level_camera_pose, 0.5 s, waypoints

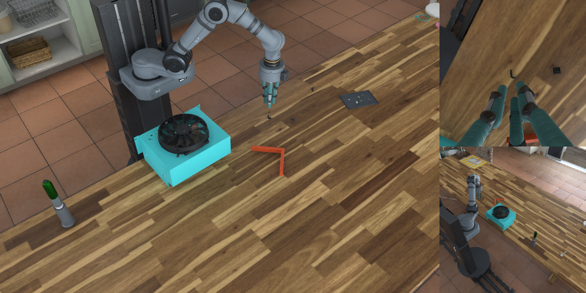R 168 1110 1313, 0 100 0, 92 0 39, 20. Base. Camera 1205, -3 72 69, 100 4 0
R542778578500600500592500539020 B500500500

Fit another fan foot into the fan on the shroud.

R541783579500600500599500486020
